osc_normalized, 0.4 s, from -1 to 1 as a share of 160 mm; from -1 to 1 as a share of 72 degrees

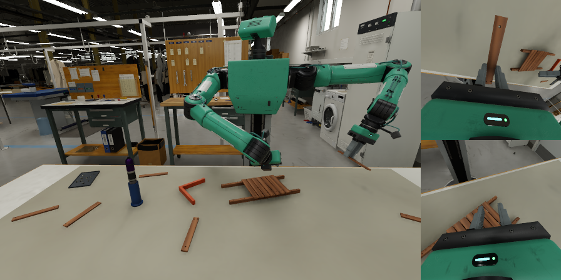R 494 111 113, -76 26 -59, 13 96 26, 32. L 397 421 145, 9 -40 -91, 53 -76 38, 19. Base. Camera 1326 106 515, -90 -29 -33, -30 95 -4

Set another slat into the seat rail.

[-0.027, -0.078, 0.138, 0.057, 0.333, -0.222, 0.42, 0.208, -0.493, 0.219, -0.227, 0.187, 0.314, 0.99, 0.000, 0.000, 0.000]
